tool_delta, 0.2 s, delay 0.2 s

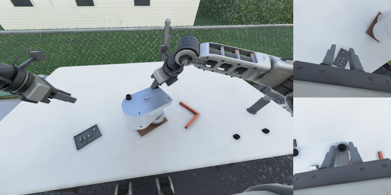R 49 284 369, -30 87 40, 79 0 61, 34. L -300 268 267, 29 87 41, 82 1 -58, 34. Base. Head -7 45. Camera 491, 0 71 71, 100 0 0

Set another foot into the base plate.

R501501489501500499500 L500500500500500500500 B500500500 E500500
